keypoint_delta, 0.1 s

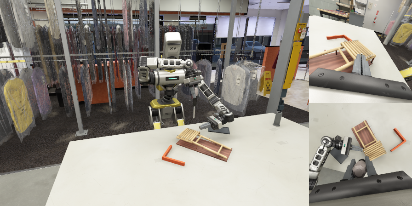R 264 332 1056, 24 92 -30, -78 1 -63, 28. L 303 542 1015, -94 24 -23, -24 0 97, 2. Base. Camera 630, -1 34 94, 100 2 0

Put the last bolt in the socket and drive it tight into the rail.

R534489508480499481523499515 L518497531496486506498486497 B500500500
